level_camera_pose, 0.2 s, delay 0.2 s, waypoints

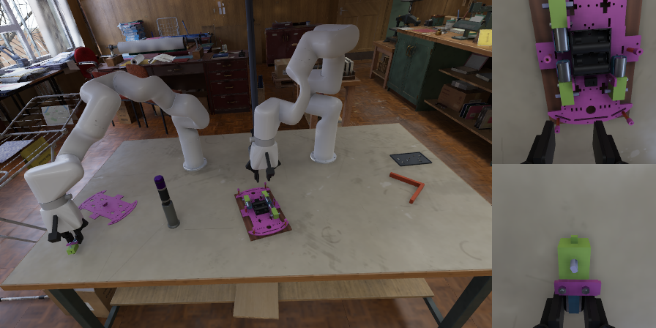R -672 678 615, 3 99 -11, -96 -1 -29, 19. L 19 596 807, -8 100 2, -98 -7 -19, 37. Camera 724, -4 55 83, 100 8 0
R332670404503599489404499471019 L505649452492600502402493481037

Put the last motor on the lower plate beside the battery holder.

R334661405503599489404499471000 L504642449478597504403479492036
